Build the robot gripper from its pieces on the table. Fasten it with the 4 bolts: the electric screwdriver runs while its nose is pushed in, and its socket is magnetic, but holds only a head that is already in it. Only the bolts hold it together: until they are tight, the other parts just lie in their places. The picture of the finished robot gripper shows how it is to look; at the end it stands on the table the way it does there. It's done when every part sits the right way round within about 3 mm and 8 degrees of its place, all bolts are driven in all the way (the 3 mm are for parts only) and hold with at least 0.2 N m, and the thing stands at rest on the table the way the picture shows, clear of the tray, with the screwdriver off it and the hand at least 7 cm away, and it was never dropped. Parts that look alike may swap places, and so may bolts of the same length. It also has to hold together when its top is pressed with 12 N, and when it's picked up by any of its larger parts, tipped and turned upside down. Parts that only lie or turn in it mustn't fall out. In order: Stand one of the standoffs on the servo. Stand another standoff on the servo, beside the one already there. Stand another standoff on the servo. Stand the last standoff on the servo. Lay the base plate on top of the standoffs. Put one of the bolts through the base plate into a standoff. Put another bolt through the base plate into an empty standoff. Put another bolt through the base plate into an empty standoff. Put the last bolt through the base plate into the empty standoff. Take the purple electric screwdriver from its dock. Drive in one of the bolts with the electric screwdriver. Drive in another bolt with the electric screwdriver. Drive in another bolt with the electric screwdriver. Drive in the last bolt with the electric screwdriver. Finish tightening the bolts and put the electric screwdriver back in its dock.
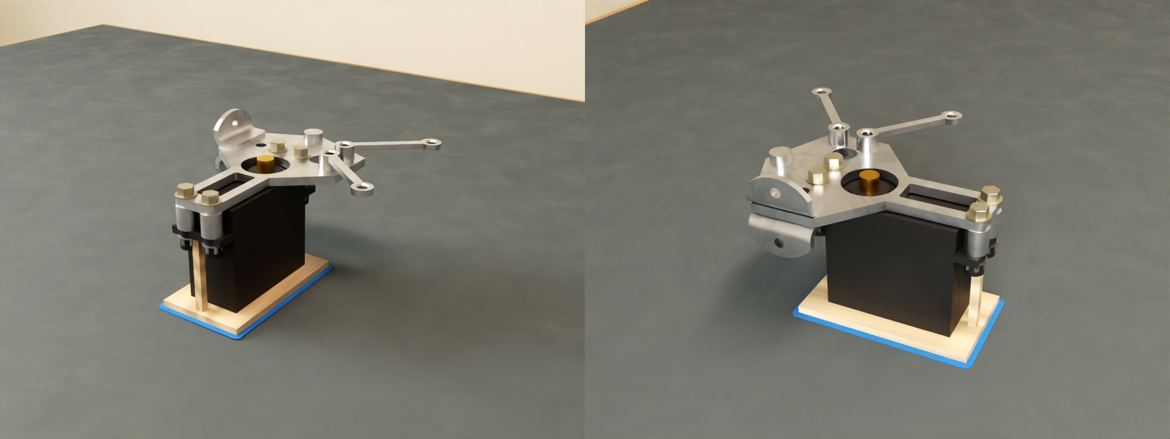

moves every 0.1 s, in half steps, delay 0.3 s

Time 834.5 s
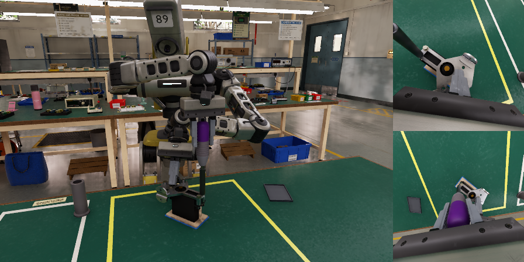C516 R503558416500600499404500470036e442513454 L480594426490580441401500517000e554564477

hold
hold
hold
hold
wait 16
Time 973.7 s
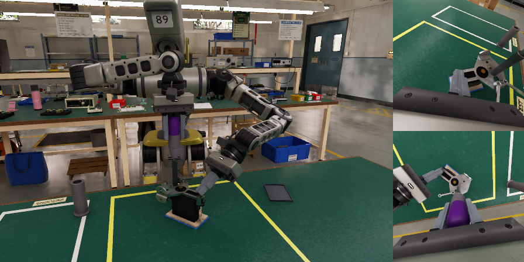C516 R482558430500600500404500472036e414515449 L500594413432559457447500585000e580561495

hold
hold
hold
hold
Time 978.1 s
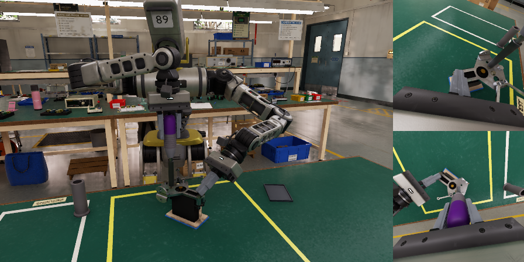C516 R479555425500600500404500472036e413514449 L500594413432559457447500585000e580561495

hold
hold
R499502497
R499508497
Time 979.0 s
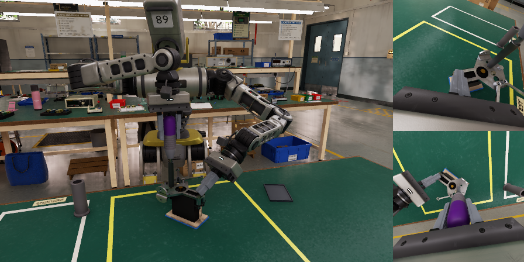C516 R479556425500600499404500472036e413514449 L500594413432559457447500585000e580561495

hold
hold
R501504498
R501506498
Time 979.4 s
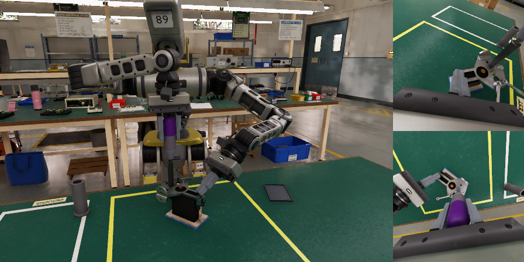C516 R479557425500600500404500472036e413515449 L500594413432559457447500585000e580561495

hold
R502508497
hold
hold
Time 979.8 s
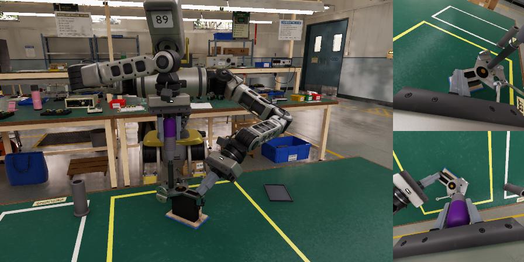C516 R479558425500600500404500472036e413515449 L500594413432559457447500585000e580561495

R502508497
hold
hold
hold
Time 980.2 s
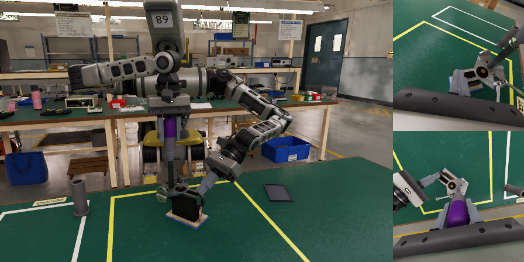C516 R479558425500600500404500471036e413515449 L500594413432559457447500585000e580561495

hold
hold
hold
hold
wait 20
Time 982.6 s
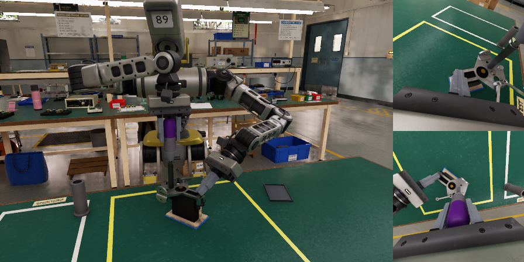C516 R479558425500600500404500472036e413515449 L500594413432559457447500585000e580561495

hold
hold
hold
hold
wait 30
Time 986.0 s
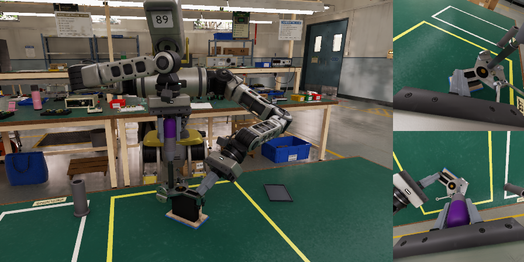C516 R479558425500600500404500472036e413515449 L500594413432559457447500585000e580561495

hold
hold
hold
hold
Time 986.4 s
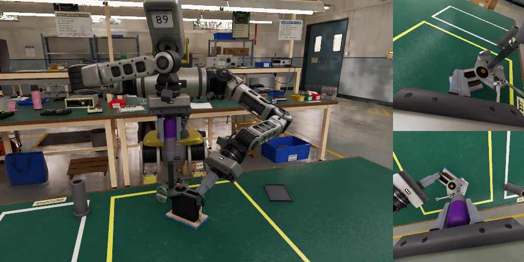C516 R479558425500600500404500472036e413515449 L500594413432559457447500585000e580561495

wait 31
R501506498
R502494497
R503478495
R502468497
R501456498
R499456502
R499450502e502462508
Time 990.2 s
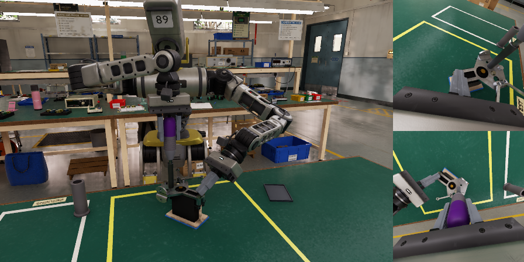C516 R479557425499600501404500472036e413515449 L500594413432559457447500585000e580561495

R491436499e497438517
R482420499e493426524
R469408498e486428529 L502506504
R460402497e482426534 L508490507
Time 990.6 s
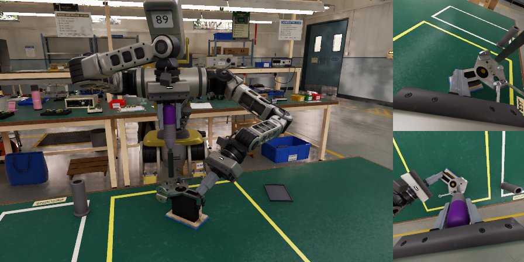C516 R479547425500600500404500472036e414509450 L500594413432559457447500585000e580561495

R445406498e472426539 L516470509503500495500
R432412502e461436542 L523456509501498494500
R417422502e452444546 L537450512504496489500
R409432505e447452547 L554452518508496482500
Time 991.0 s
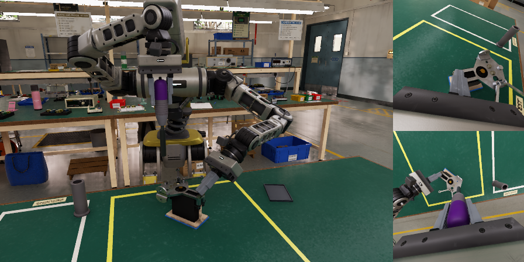C516 R473528425500600500404500472036e411493456 L500593413432560458447499585000e580560495

R402448505e440462546 L575456523511494474500
R395466501e437476544 L591466526512492468514
R392488499 L603484526513492466508
R392508499 L609500524515492467505
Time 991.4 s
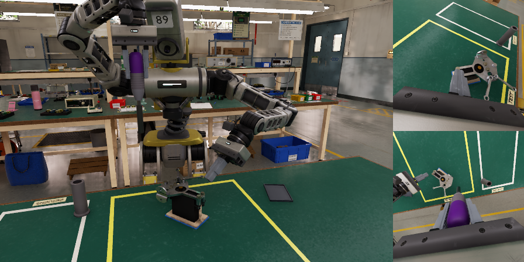C516 R456512425501600500404501472036e401481466 L508583416439567459445501583000e585553496

R398532500499502502500e419526527 L608510526515492467500
R406552503 L605516531513492466505
R417568502 L605516534512492468500
R426580500500500500500 L606516532513492470504
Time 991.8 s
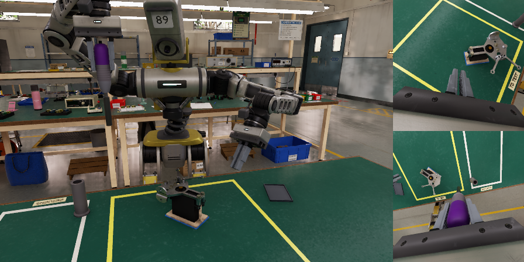C516 R433508425501600500404500472036e386480473 L529579422459583462441507580011e592543502

R441588502 L607512531513492470500
R455594506e453546521 L606508530512492472505
R471590506 L594506525509494477500
R483580502 L579506523508496482505
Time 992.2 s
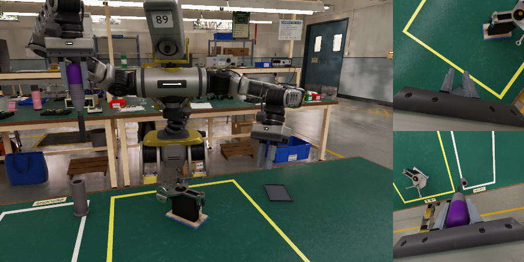C516 R415523426500600499404500472036e370489478 L552582429482593469439514578020e596539509

R491564499 L559504518505498487500
R496546500 L539502513503498490500
R500524500 L521502508
hold
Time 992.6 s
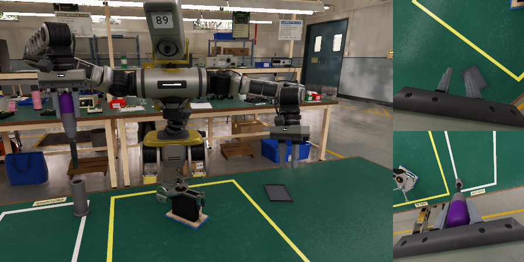C516 R408542427500600499404500472036e362498482 L572583434500597475438519576030e599536515

hold
hold
hold
hold
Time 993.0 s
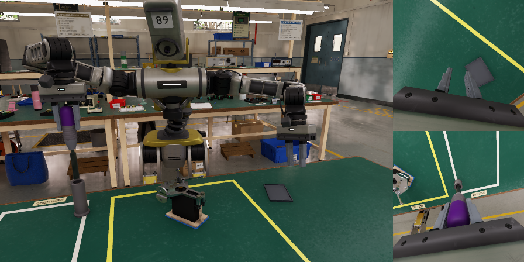C516 R407549426500600499404500472036e361501481 L578583436504597477438520576030e599535517

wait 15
R500512500
R502528501
R502544501
R503554499498498499500e497512498
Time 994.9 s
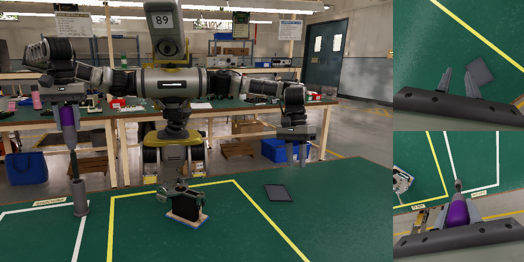C516 R407549426500600499404500472036e361501481 L578584436504597477438520576030e599535517

R501558498
R499558497
R501558498
R500556500
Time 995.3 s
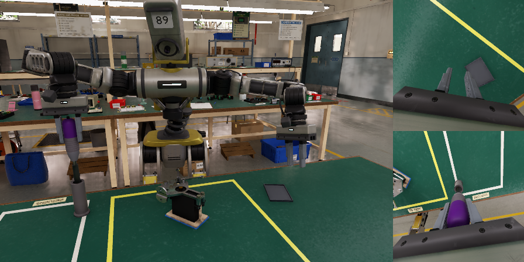C516 R408560426500600499404500472036e360504481 L578584436504597477438520576030e599535517

R501548503
R501536503
R502518501
R502504501
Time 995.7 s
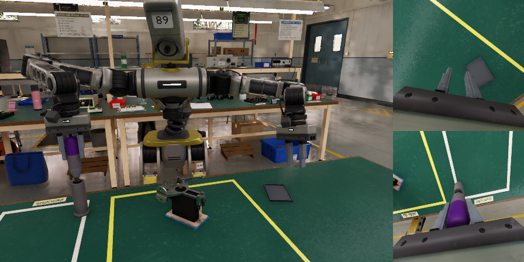C516 R408573426500600499404500472036e359508480 L578584436504597477438520576030e599535517

hold
hold
hold
hold
hold
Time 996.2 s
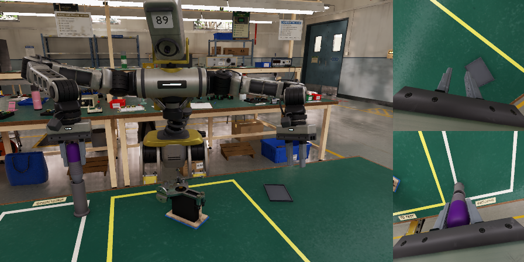C516 R408576426500600498404500472036e359510479 L578584436504597477438520576030e599535517

R500498500
R500500500
R500502500
R500504500
R498506499
R500506500
R500506500
R501504498
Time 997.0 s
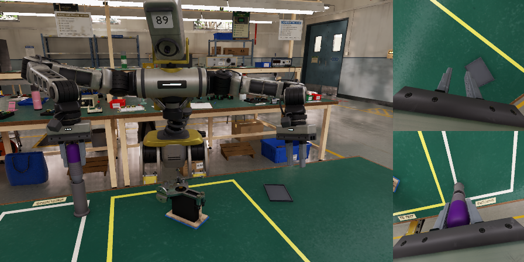C516 R408577426500600499404500472036e359510479 L578584436504597477438520576030e599535517

R500498500
hold
hold
hold
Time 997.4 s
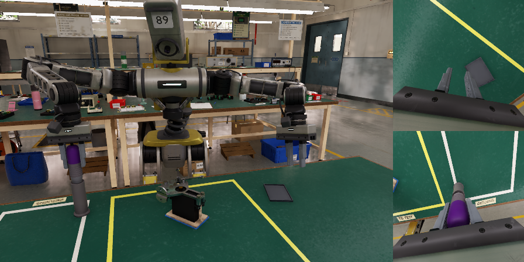C516 R407578426500600499404500472036e359510479 L578583436504597477438521576030e599535517

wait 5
R501500498500500500515
hold
hold
hold
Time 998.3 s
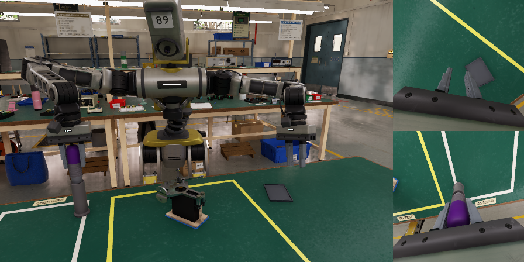C516 R407578426500600499404500472038e359510479 L578584436504597477438520576030e599535517

R499500502500500500505
hold
R500494500
R502478501
